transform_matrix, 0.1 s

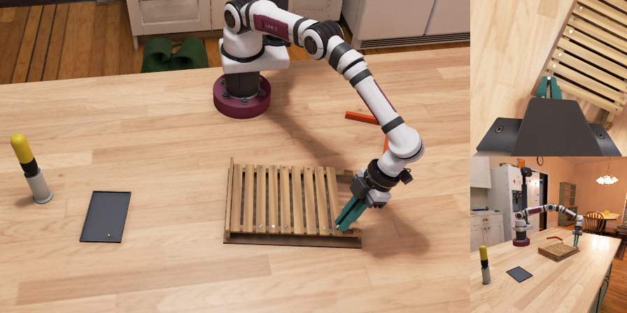R 511 155 57, 7 -41 -91, -98 -17 0, 6. Camera 1131 -171 995, -67 9 -74, 13 99 0
matrix: 0.157 -0.985 0.074 0.511 -0.896 -0.173 -0.408 0.155 0.415 -0.003 -0.910 0.057; gripper: 0.006

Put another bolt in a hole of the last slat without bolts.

matrix: 0.157 -0.985 0.075 0.511 -0.896 -0.173 -0.408 0.155 0.415 -0.003 -0.910 0.056; gripper: 0.004
